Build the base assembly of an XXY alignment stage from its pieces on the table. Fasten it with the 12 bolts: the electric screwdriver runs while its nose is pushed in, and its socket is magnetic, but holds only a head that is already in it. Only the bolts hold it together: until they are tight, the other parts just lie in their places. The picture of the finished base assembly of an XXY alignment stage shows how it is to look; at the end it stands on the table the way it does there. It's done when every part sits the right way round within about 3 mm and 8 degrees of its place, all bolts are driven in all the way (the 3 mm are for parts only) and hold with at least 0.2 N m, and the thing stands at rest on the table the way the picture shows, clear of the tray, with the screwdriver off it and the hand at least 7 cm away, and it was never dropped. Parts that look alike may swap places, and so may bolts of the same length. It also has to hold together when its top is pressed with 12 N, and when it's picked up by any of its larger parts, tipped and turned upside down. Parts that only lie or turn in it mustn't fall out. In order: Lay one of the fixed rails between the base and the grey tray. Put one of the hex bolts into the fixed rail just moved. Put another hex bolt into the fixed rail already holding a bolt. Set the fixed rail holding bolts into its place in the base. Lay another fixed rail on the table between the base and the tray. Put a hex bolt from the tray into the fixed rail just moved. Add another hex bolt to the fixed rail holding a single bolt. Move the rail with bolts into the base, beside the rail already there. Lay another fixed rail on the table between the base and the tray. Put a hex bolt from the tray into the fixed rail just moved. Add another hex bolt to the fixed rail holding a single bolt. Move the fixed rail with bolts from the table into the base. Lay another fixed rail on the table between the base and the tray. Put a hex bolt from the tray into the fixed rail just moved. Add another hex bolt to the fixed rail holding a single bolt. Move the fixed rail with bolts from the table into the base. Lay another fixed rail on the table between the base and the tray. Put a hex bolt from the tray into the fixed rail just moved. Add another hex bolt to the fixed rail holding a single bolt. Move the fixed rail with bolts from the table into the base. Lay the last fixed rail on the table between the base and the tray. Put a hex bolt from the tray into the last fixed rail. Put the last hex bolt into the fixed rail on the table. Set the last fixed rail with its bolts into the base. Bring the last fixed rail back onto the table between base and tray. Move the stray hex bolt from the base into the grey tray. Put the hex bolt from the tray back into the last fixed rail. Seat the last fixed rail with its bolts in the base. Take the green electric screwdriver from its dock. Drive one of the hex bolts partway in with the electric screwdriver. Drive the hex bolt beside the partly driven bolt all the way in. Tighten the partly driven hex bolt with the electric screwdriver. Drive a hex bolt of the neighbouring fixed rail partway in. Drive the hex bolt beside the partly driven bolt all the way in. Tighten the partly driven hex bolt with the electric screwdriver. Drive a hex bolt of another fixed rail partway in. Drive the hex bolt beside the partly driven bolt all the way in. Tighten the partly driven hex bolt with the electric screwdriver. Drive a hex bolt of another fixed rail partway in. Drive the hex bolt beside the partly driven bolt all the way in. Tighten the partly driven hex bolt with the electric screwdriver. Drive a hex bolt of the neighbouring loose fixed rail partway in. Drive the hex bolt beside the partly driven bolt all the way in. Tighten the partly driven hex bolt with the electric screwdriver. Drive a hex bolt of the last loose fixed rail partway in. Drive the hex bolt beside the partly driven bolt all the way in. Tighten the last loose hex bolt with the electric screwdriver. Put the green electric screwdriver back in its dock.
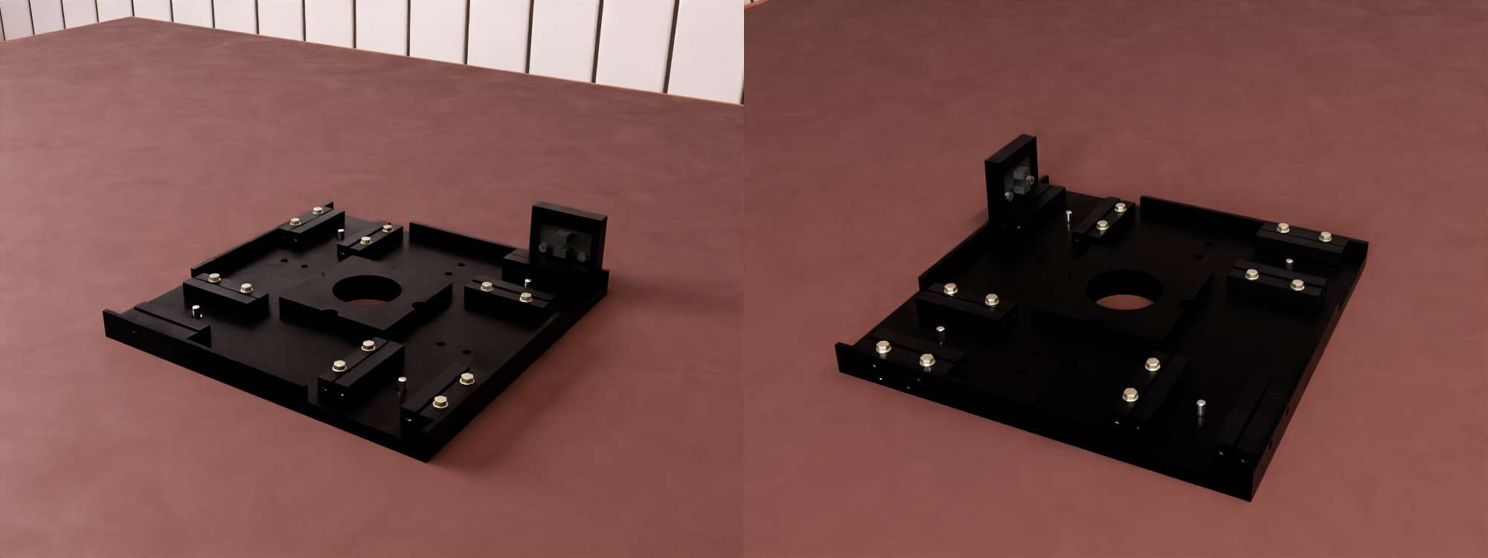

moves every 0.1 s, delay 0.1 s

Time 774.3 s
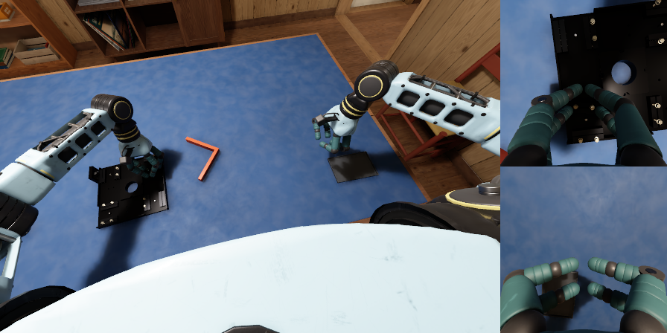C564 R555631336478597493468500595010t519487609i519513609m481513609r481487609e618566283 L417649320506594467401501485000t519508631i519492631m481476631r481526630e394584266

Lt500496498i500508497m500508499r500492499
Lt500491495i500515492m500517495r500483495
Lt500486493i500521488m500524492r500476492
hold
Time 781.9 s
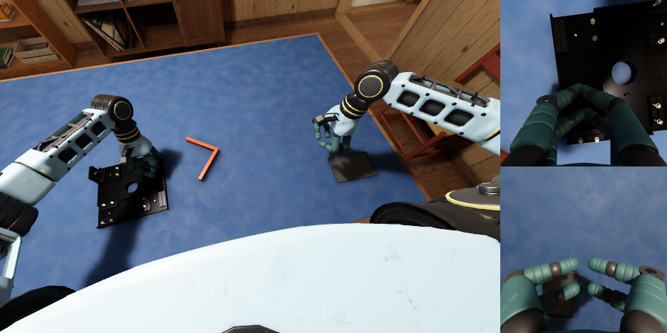C564 R555631336478597493468500595010t519487609i519513609m481513609r481487609e618566283 L417649320506594467401501485000t519499629i519493633m481497625r481505626e394584266

Lt500490495i500528484
Lt500491495i500526484
Lt500490495i500527484
Lt500491495i500525484
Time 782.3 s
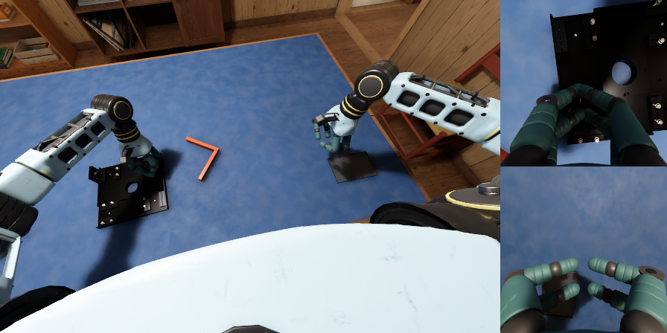C564 R555631336478597493468500595010t519487609i519513609m481513609r481487609e618566283 L417649320506594467401501485000t519499629i519493633m481497625r481505626e394584266

hold
Lt500489495i500528484
Li500528484
hold
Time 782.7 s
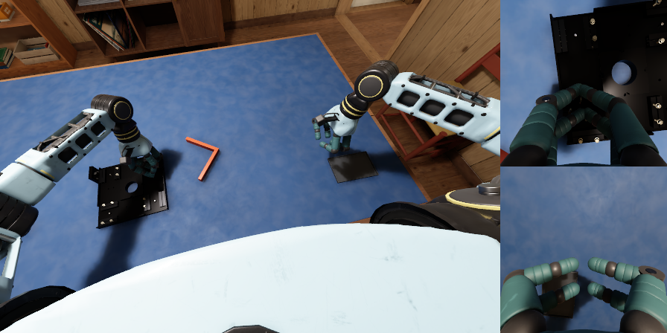C564 R555631336478597493468500595010t519487609i519513609m481513609r481487609e618566283 L417649320506594467401501485000t519498629i519493633m481497625r481505626e394584266

Lt500490494
Lt500491494i500526484r500492497
Lt500488494i500529483m500507498
Lt500490494i500527483m500507497
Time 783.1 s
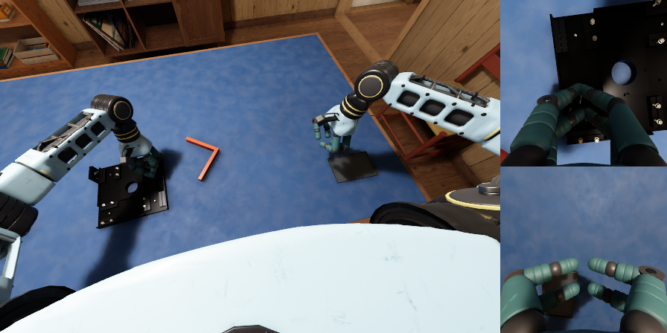C564 R555631336478597493468500595010t519487609i519513609m481513609r481487609e618566283 L417649320506594467401501485000t519498628i519493633m481497625r481505626e394584266

Lt500492495i500526484
Li500526483m500508497
Lt500488494i500529483
Lt500491495i500525484
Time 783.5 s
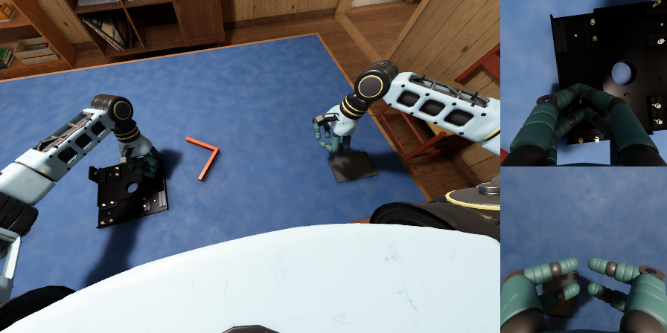C564 R555631336478597493468500595010t519487609i519513609m481513609r481487609e618566283 L417649320506594467401501485000t519499628i519493633m481497625r481505626e393584266

Lr500492496
Li500526484
Lt499488495i500529484
Lt499490495i500527484
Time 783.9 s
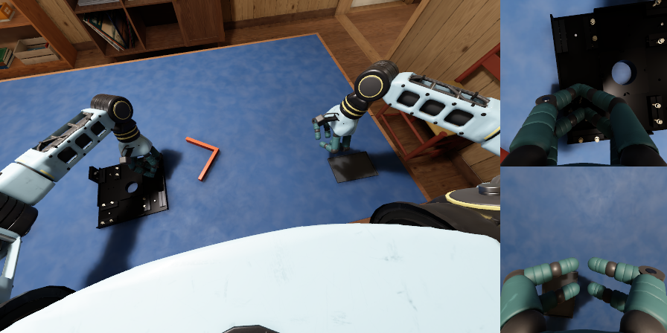C564 R555631336478597493468500595010t519487609i519513609m481513609r481487609e618566283 L417649320506594467401501485000t519499628i519493633m481497625r481505626e394584266

Lt499488495i500529484
Lt500491495i500526484
hold
Lt500490494i500528483
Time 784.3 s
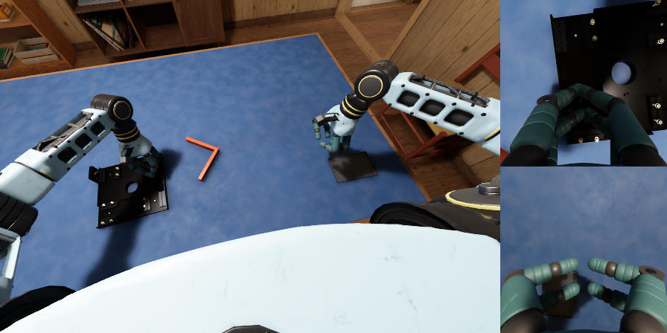C564 R555631336478597493468500595010t519487609i519513609m481513609r481487609e618566283 L417649320506594467401501485000t518498629i519493633m481497626r481505626e394584266

Li500528483
hold
Lt500491494i500526483
Li500525484
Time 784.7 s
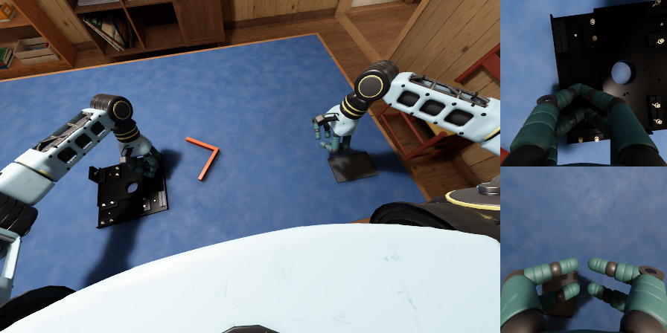C564 R555631336478597493468500595010t519487609i519513609m481513609r481487609e618566283 L417649320506594467401501485000t518499629i519493633m481497626r481505626e393584266

Lt501491495
hold
hold
hold
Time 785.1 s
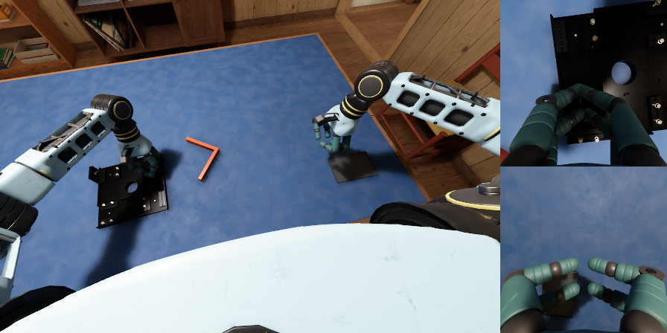C564 R555631336478597493468500595010t519487609i519513609m481513609r481487609e618566283 L417649320506594467401501485000t518499628i519493633m481497626r481505626e393584266

hold
hold
hold
hold
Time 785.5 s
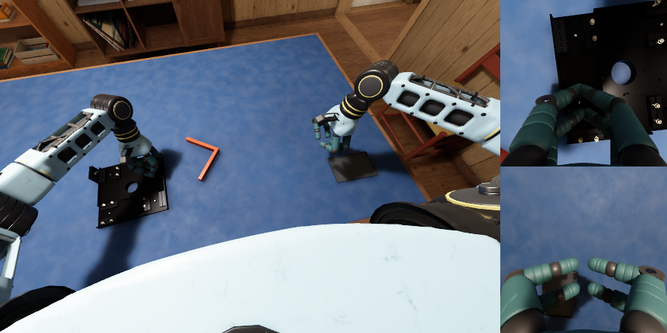C564 R555631336478597493468500595010t519487609i519513609m481513609r481487609e618566283 L417649320506594467401501485000t519499628i519493632m481497626r481505626e393584266

hold
hold
hold
hold
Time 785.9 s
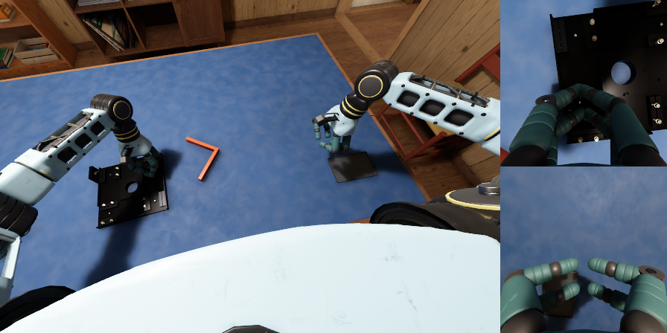C564 R555631336478597493468500595010t519487609i519513609m481513609r481487609e618566283 L417649320506594467401501485000t519499628i519493632m481497626r481505626e393584266

hold
hold
hold
hold
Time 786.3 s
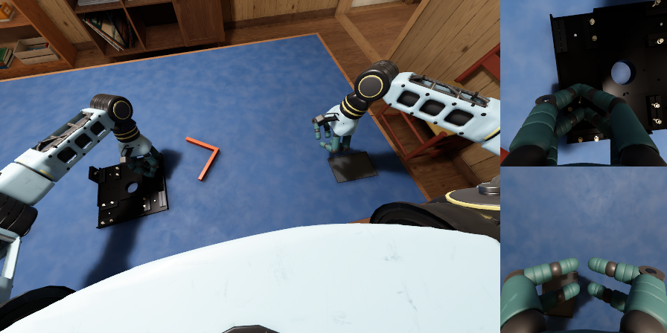C564 R555631336478597493468500595010t519487609i519513609m481513609r481487609e618566283 L417649320506594467401501485000t519499628i519493632m481497626r481505626e394584266

hold
hold
hold
hold
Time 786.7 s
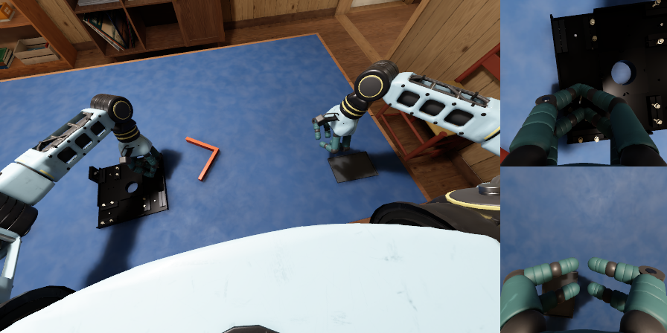C564 R555631336478597493468500595010t519487609i519513609m481513609r481487609e618566283 L417649320506594467401501485000t519499628i519493632m481497626r481505626e393584266

hold
hold
hold
hold
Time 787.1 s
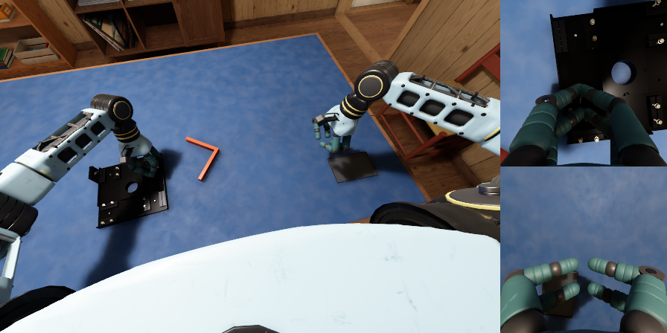C564 R555631336478597493468500595010t519487609i519513609m481513609r481487609e618566283 L417649320506594467401501485000t519499628i519493632m481497626r481505626e393584266

hold
hold
hold
hold
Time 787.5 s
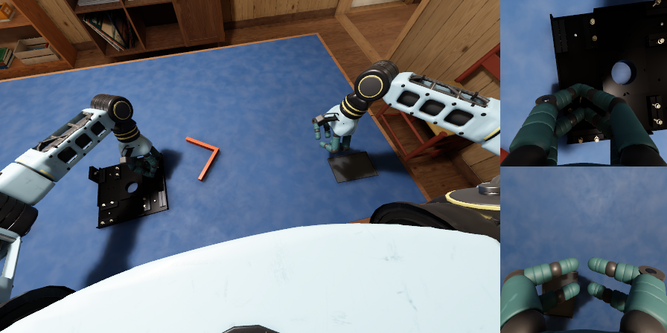C564 R555631336478597493468500595010t519487609i519513609m481513609r481487609e618566283 L417649320506594467401501485000t519499628i519493632m481497626r481505625e393584266

hold
Lt499490495i500527485m500507496r500493497
Lt499490497i500525488m500504499r500496500
Lt500495498i500518490m500501500r500499500
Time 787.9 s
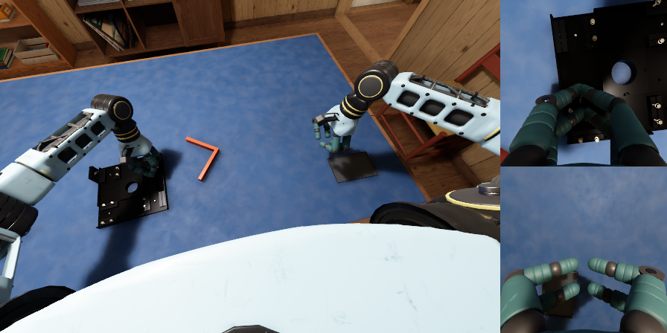C564 R555631336478597493468500595010t519487609i519513609m481513609r481487609e618566283 L417649320506594467401501485000t519499628i519493633m481496626r481505626e393584266

Lt500495498i500518491m500499501r500501501
Lt500500499i500512493m500495502r500505502
Lt500496499i500515494r500505503
Lt500498499i500513493m500498502r500503502
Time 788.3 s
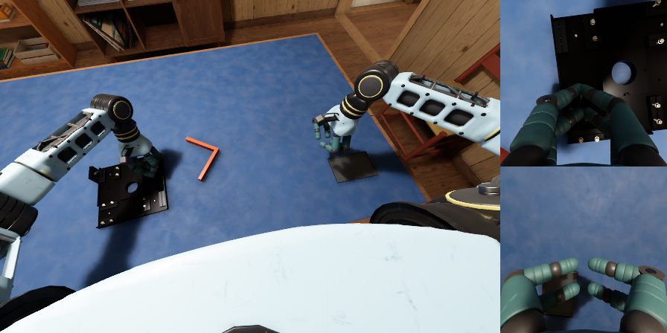C564 R555631336478597493468500595010t519487609i519513609m481513609r481487609e618566283 L417649320506594467401501485000t519501630i519493633m481495626r481506626e393584266

L499502498t500496498i500514492m500499501r500502501
L499500498t500491496i500519491m500501500r500500501
L499498498t500493496i500516491m500503499r500498500
L500496499t500490496i500519491m500504499r500497499
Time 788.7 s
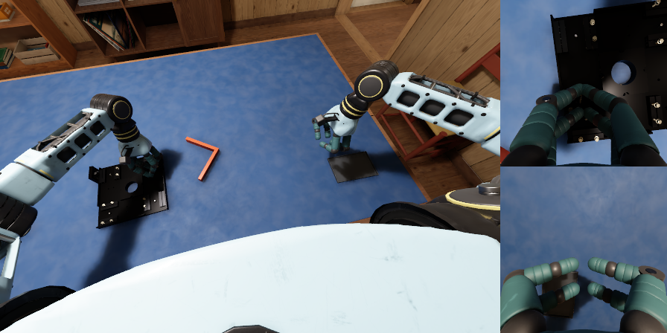C564 R555631336478597493468500595010t519487609i519513609m481513609r481487609e618566283 L417649320506594467401501485000t519502630i519495632m481494627r481507627e393584266

L500492499t500493497i500515493m500500501r500501501
L500487499t500495498i500512494m500499502r500502501
L500482499t500495497i500514493m500500501r500501501
L501478499t500497498i500511494m500498501r500502501
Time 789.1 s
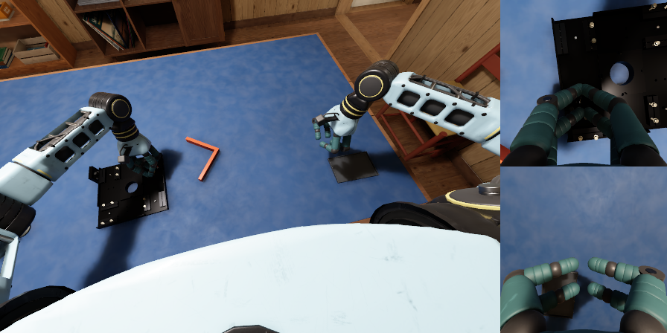C564 R555631336478597493468500595010t519487609i519513609m481513609r481487609e618565282 L417646320506594467401501485000t519502631i519494633m481494628r481507628e393583265

L501475499t500513501i500493499m500485503r500514503
L500475499t500531502i500471500m500469504r500529504
L500478499t500535501i500463499m500466502r500533502
L500484499t500529499i500469499m500474501
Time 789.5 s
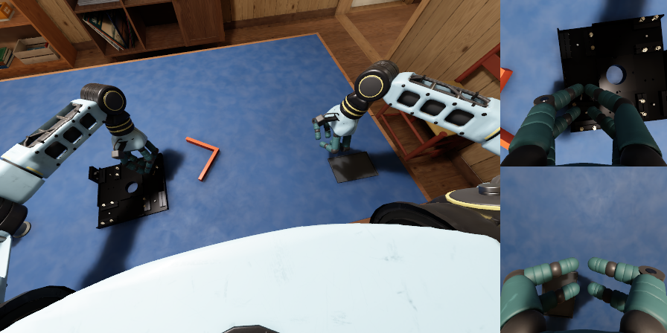C564 R555631336478597493468500595010t519487609i519513609m481513609r481487609e618565282 L418639320506594467401501485024t519522633i519481633m481477631r481524631e391580265

hold
hold
Lr500502500
hold
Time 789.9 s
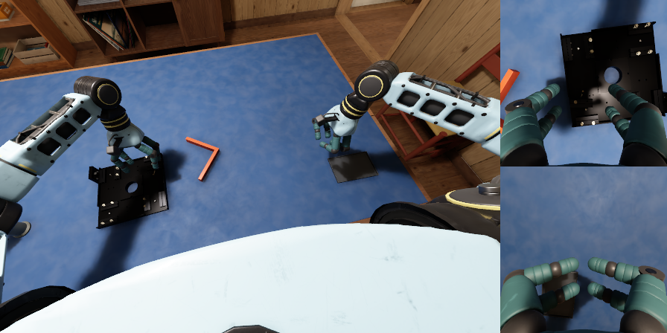C564 R555631336478597493468500595010t519487609i519513609m481513609r481487609e618565282 L418636320506594467401501485070t519543631i519457631m481457631r481543631e391580265

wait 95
Li500499500r500501500
Lt500504501i500495501m500495500r500505501
Lt500512502i500487502m500487501r500513502
Lt500516501i500481500m500481500r500519500
Lt500517499i500482499m500481499r500518499
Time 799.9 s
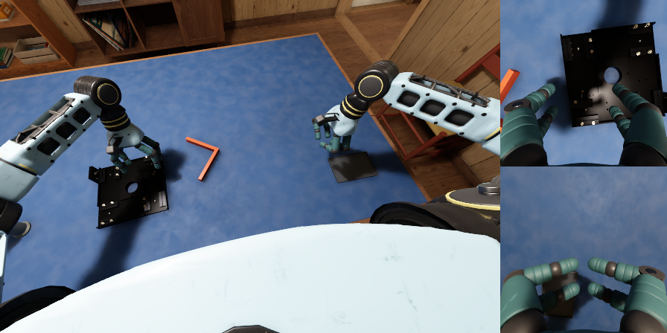C564 R555631336478597493468500595010t519487609i519513609m481513609r481487609e618565282 L418636320506594467401501485092t519554633i519446633m481446632r481554632e391580265

Lt500512499
Lt500507499i500493499
hold
Li500499500
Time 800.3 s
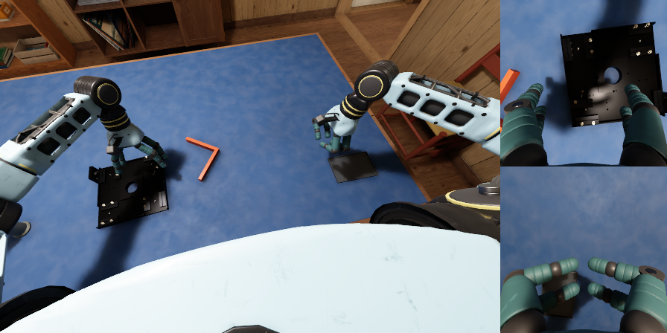C564 R555631336478597493468500595010t519487609i519513609m481513609r481487609e618565282 L418636320506594467401501485112t519566631i519434631m481434631r481566631e391580265

Lt500498500i500502500m500503500r500497500
L499500499501498500500t500488500i500512500m500513500r500487500
L499500500501495500500
L498501501502488501500t500490500i500511500m500512500r500488500
L498503501503481501500t500490500i500511500m500511500r500489500
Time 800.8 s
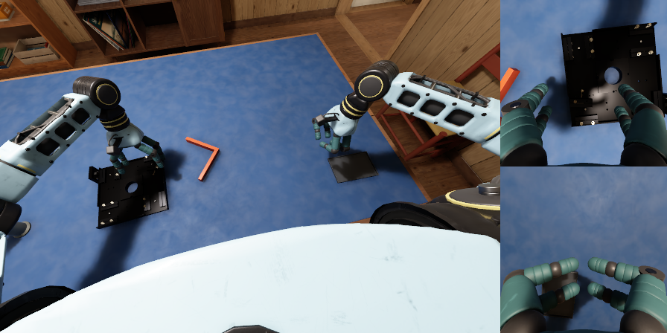C564 R555631336478597493468500595010t519487609i519513609m481513609r481487609e618565282 L417636320507594468402501480093t519554632i519445631m481446631r481553631e391580265

L497505501504472501500t500490499i500511499m500512496r500488495
L497506501505466502500t500490495i500511495m500512492r500488491
L497507502505461503500t500489488i500511488m500515485r500485484
L496507502505458503500t500484482i500517482m500515484r500485484
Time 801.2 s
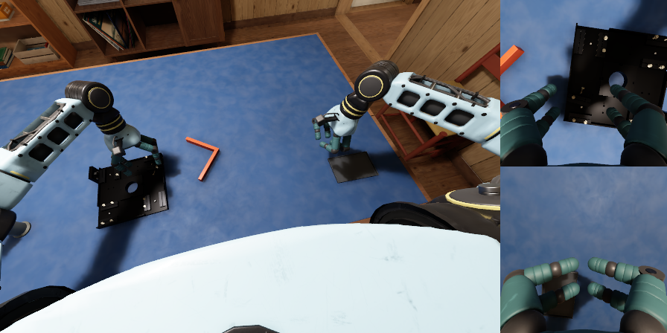C564 R555631336478597493468500595010t519487609i519513609m481513609r481487609e618565282 L417638321514596476414500450067t519541627i519458627m481461624r481538624e389581261

L496508502505457504500t500486485i500514485m500513487r500488487
L496508502504457504500t500490489i500511488m500509490r500491491e491501482
L497507502504457505500t500491494i500509493m500508494r500492495
L497507503503457505500t500499500i500501499m500500499r500499500
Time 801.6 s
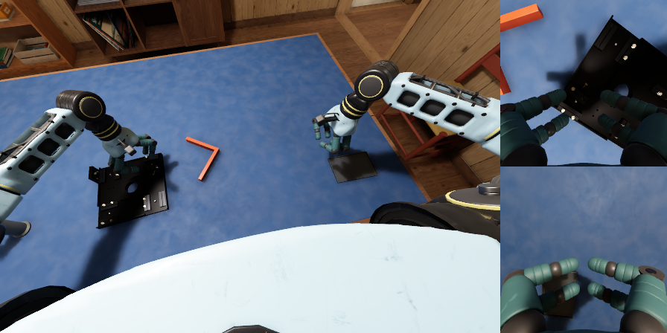C564 R555631336478597493468500595010t519487609i519513609m481513609r481487609e618565282 L416641322518598488445500417036t519525610i519474611m481475610r481525610e386582255

L497507503503456505500t500498499i500505498m500504498r500496498
L497507503502457505500t500494496i500510494m500509495r500490495
L498506502502460505500t500490493i500514490m500514491r500486491
L498505502501464505500t500491495i500512493m500512493r500488493
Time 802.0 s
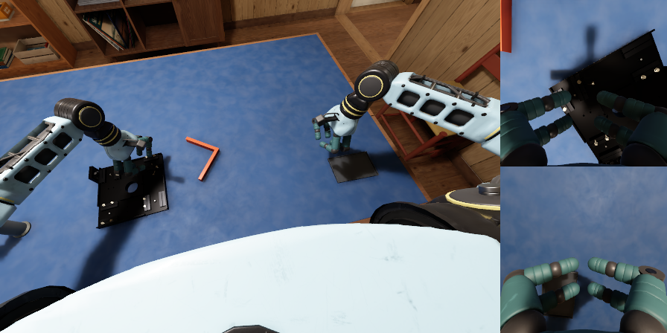C564 R555631336478597493468500595010t519487609i519513609m481513609r481487609e618566282 L415643324516599497482500402025t519521608i519480608m481480608r481519608e385582252

L499505501500472504500t500502502i500496503m500496503r500505503
L499503501500479503500
L499502500500487502500i500492505
L499501500
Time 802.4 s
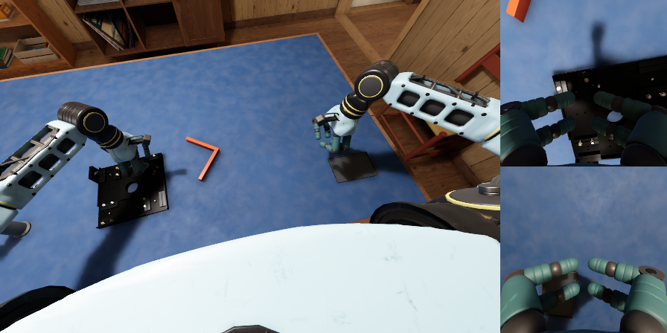C564 R555631336478597493468500595010t519487609i519513609m481513609r481487609e618566283 L415644325512599502514500401024t519520609i519480609m481480608r481519608e385584251

hold
hold
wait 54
L503501499
L507503499
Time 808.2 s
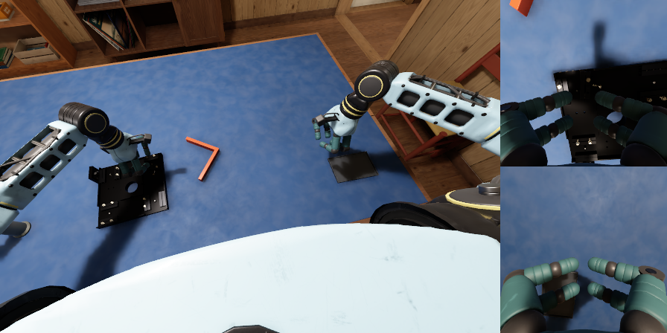C564 R555631336478597493468500595010t519487609i519513609m481513609r481487609e618566282 L415645325511599502516500401026t519521609i519479609m481479609r481521609e385584251

L513507500
L518511501
L521515502
L521516502
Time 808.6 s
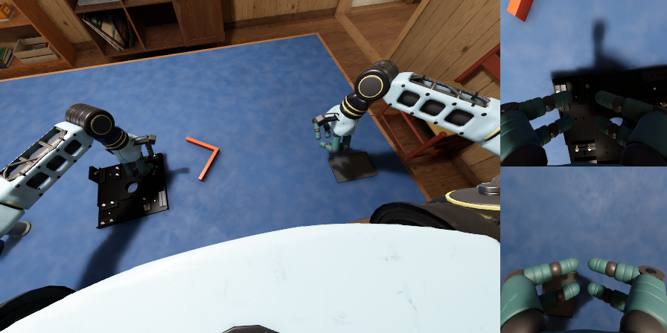C564 R555631336478597493468500595010t519487609i519513609m481513609r481487609e618566283 L418647325511599502516500401026t519521609i519479609m481479609r481521609e387586252

L516516501
L510516500
L505514499
L502512499
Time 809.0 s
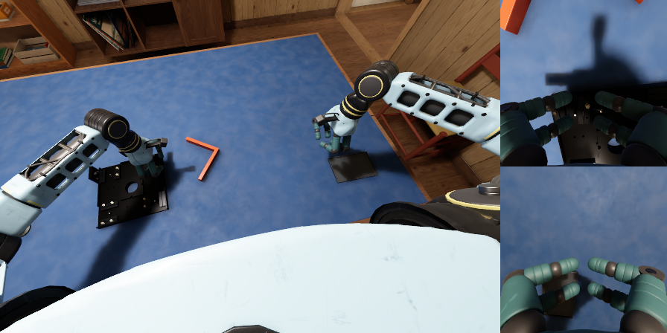C564 R555631336478597493468500595010t519487609i519513609m481513609r481487609e618566282 L423652326511599502516500401026t519521609i519479609m481479609r481521609e389588254

L501508499
L500505499
hold
L500501499
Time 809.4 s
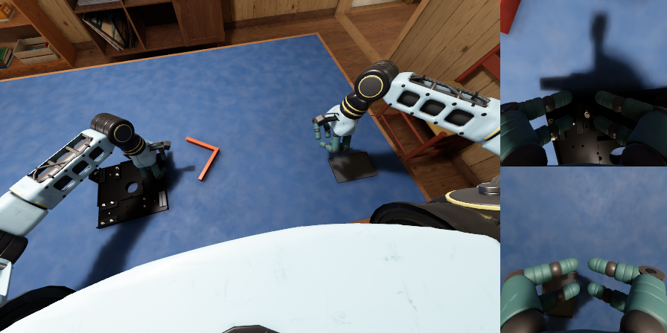C564 R555631336478597493468500595010t519487609i519513609m481513609r481487609e618565282 L424655326511599502516500401026t519521609i519479609m481479609r481521609e390589254

hold
Lt500495500i500505500m500505500r500495500
hold
Lt500495500i500505500m500505500r500495500
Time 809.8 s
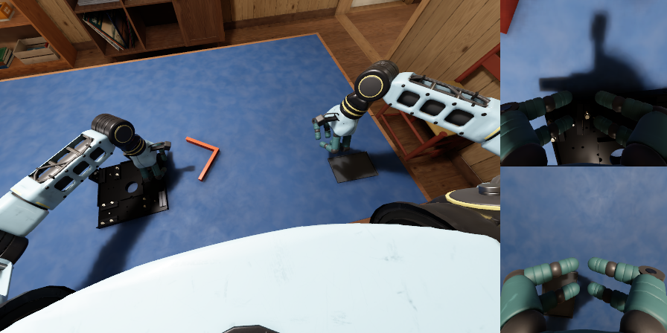C564 R555631336478597493468500595010t519487609i519513609m481513609r481487609e618566282 L424655326511599502516500401022t519519609i519481609m481481609r481519609e390589254

Lt500495500i500505500m500505500r500495500
Lt500495500i500505500m500505500r500495500
Lt500495500i500505500m500505500r500495500
Lt500495500i500505500m500505500r500495500
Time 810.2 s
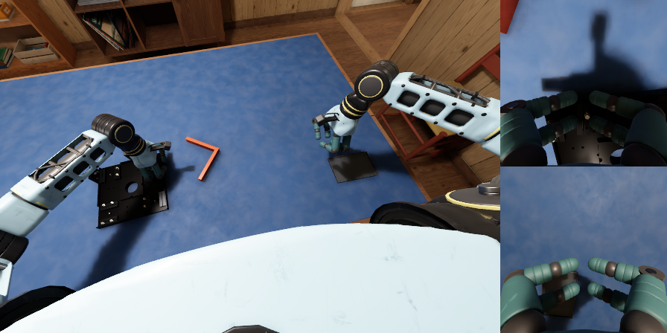C564 R555631336478597493468500595010t519487609i519513609m481513609r481487609e618566282 L424655326511599502516500401010t519512609i519487609m481486609r481514609e390589254

Lt500495500i500505500m500505500r500495500
Lt500495500i500505500m500501500r500501500
Lt500495500i500505500m500500499r500500499
Lt500500499i500501500m500502499r500498499
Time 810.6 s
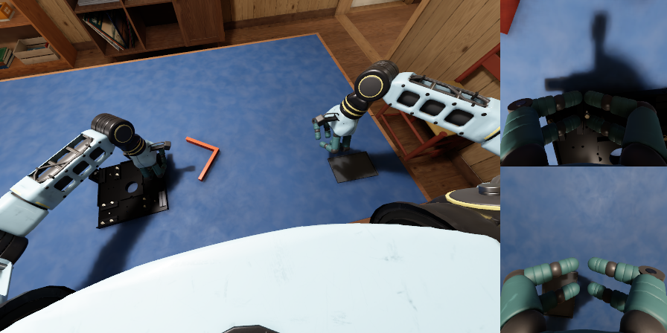C564 R555631336478597493468500595010t519487609i519513609m481513609r481487609e618566283 L424655326511599502516501401000t519507609i519492609m481489610r481512610e390589254

Lt500498498i500503497m500506497r500494497
Lt500497496i500506494m500510494r500490494
Lt500494495i500510491m500514490r500486490
Li500508493
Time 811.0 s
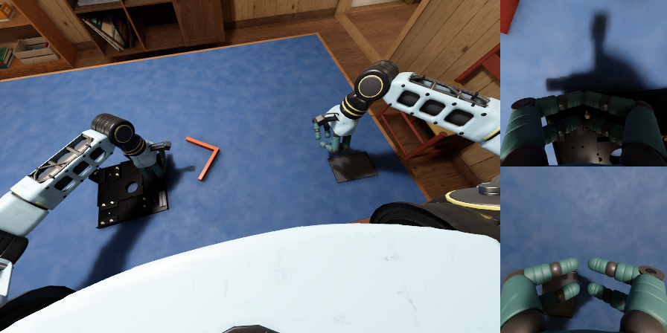C564 R555631336478597493468500595010t519487609i519513609m481513609r481487609e618566283 L424655326511599502516501401000t519504607i519495607m481489610r481511609e390589254

Li500507495
hold
L500502499500501499500r500487491
hold
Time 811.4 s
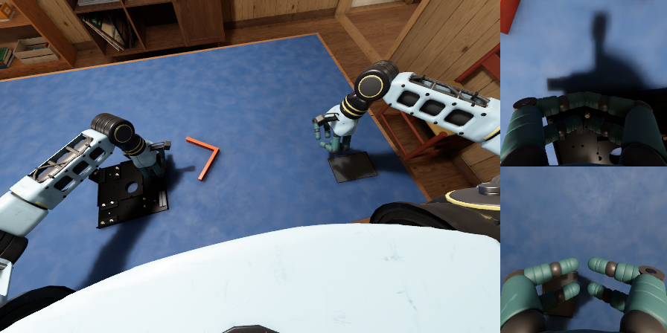C564 R555631336478597493468500595010t519487609i519513609m481513609r481487609e618566283 L423655326511599503516501401000t519504607i519496606m481492608r481507606e390589254

L500500499t500495497i500507495m500508495r500493496
Lt500494497i500507495r500494497
hold
Li500508495
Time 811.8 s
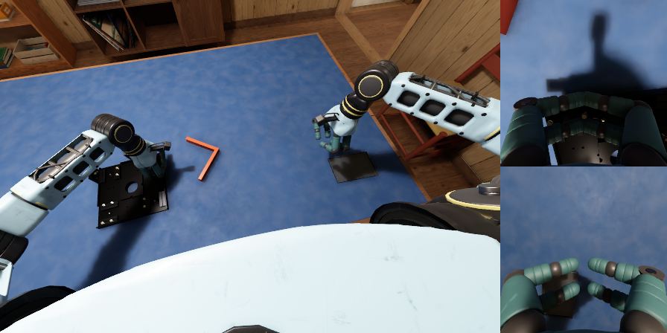C564 R555631336478597493468500595010t519487609i519513609m481513609r481487609e618565282 L424655326511599502516500401000t519504607i519496606m481496606r481504605e390589254

Lt500494496i500509494m500507495r500493496
hold
L499498500m500508495
L499496499
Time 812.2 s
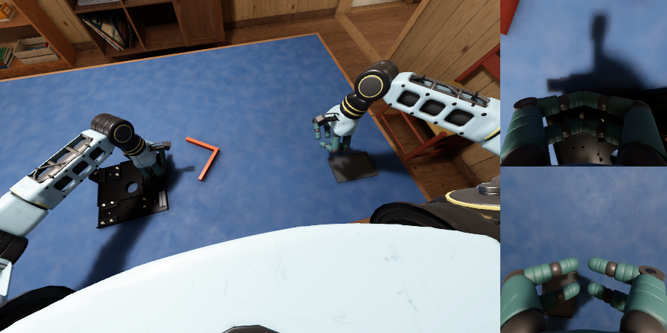C564 R555631336478597493468500595010t519487609i519513609m481513609r481487609e618566283 L424655326511599502516500401000t519504608i519496607m481496606r481504606e390589254

L499494499r500493495
L500491499i500509493m500508494
L500488499i500509494m500507494r500493495
L500483499t500500498i500502497m500501497r500499498
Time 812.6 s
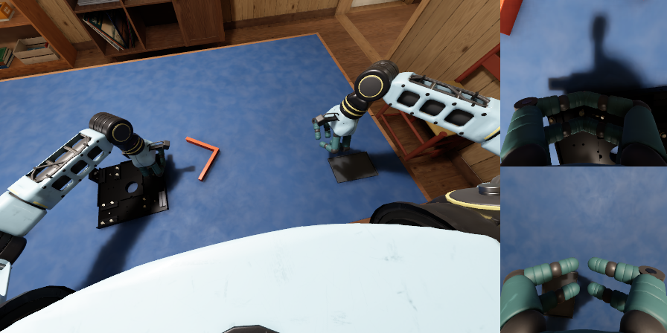C564 R555631336478597493468500595010t519487609i519513609m481513609r481487609e618566282 L424654326512599502516500401000t519503608i519496607m481496607r481504606e389589254

L500480499t500511501i500491501m500490501r500510502
L500481499t500514501i500483502m500484502r500517503e496492502
L499485500t500513501m500485502
Lt500509501
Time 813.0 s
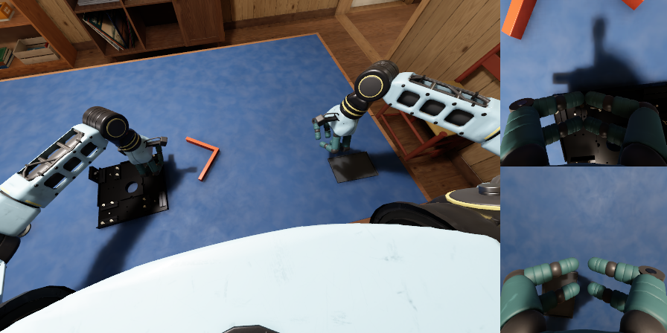C564 R555631336478597493468500595010t519487609i519513609m481513609r481487609e618565282 L424648326512599502516501401012t519514609i519487608m481486608r481514608e388586254

hold
Li500498500
Lt500501500
hold
hold
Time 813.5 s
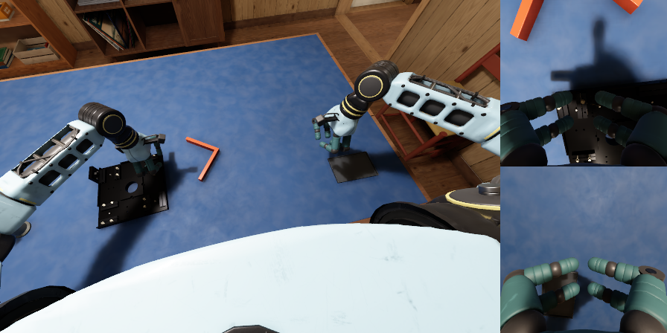C564 R555631336478597493468500595010t519487609i519513609m481513609r481487609e618566282 L423646326512599502516500401026t519521609i519479609m481479609r481521609e388586254

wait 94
L500500499500499500500
L500502499500498500500
L500506500500496500500
L500511501500495500500
L500515502500494500500
